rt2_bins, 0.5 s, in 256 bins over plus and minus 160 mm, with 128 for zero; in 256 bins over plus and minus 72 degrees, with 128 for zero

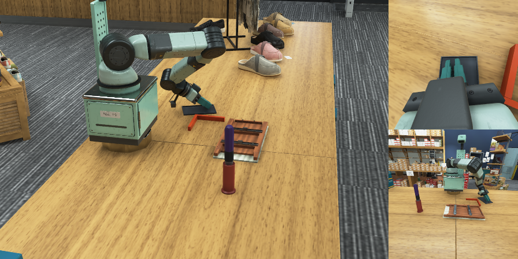R 245 390 22, 68 38 -63, 49 -87 0, 10. Camera 688 -1697 901, -21 88 -43, 97 23 -1

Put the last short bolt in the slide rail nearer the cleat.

0 128 128 128 128 128 127 236
